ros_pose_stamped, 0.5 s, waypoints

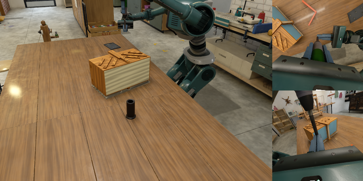R 431 -71 999, 9 99 -14, 100 -9 0, 1. L 433 -62 1123, 0 0 -100, -34 -94 0, 31. Base. Camera 505 1301 1373, -9 -84 -53, -99 11 0
right_pose: {position: {x: 0.4309, y: -0.0713, z: 0.9991}, orientation: {x: -0.559, y: -0.507, z: -0.484, w: 0.442}}
right_gripper: {position: 0.0015}
left_pose: {position: {x: 0.4331, y: -0.0624, z: 1.1232}, orientation: {x: 0.985, y: -0.171, z: 0.002, w: 0.002}}
left_gripper: {position: 0.0311}
base: {forward: 0.0000, left: 0.0000, turn_left: 0.000}

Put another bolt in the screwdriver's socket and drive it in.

right_pose: {position: {x: 0.4307, y: -0.0713, z: 1.0012}, orientation: {x: -0.556, y: -0.506, z: -0.487, w: 0.445}}
right_gripper: {position: 0.0000}
left_pose: {position: {x: 0.4333, y: -0.0623, z: 1.1258}, orientation: {x: 0.985, y: -0.172, z: 0.001, w: -0.001}}
left_gripper: {position: 0.0015}
